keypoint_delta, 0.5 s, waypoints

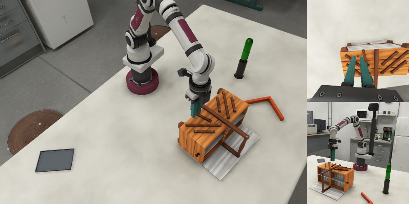R 116 726 527, 0 100 0, 83 0 55, 13. Camera 921, -5 78 63, 100 6 0

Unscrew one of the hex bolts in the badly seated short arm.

R500502500494499517505499482
